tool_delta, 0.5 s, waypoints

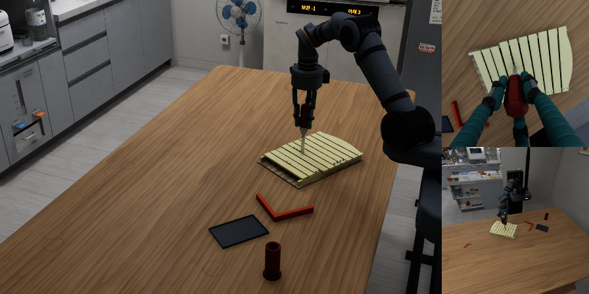R 268 792 1569, 1 100 2, 44 -2 90, 32. Base. Camera 945, -1 49 87, 100 2 0

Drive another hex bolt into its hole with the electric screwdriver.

R500500503501499500487 B500501500
